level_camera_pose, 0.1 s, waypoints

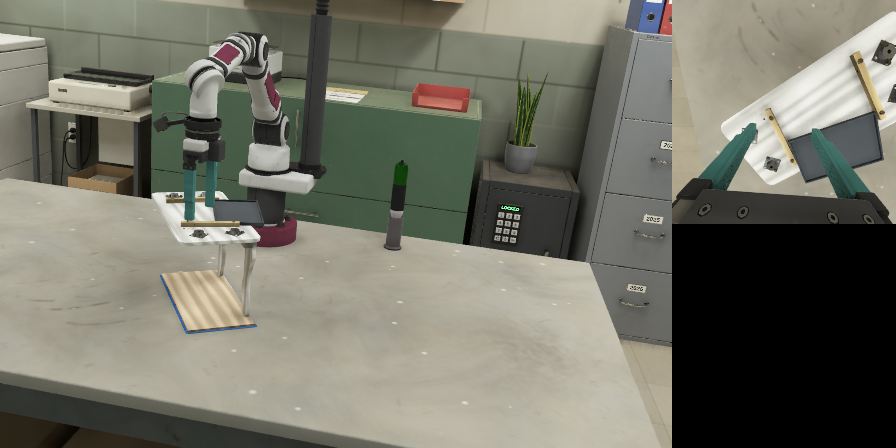R -223 443 1350, 0 100 1, 26 0 97, 80. Camera 669, 3 32 95, 100 -9 0
R444611587500600501526500597080

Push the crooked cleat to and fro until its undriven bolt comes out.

R444611588500600500479500598080
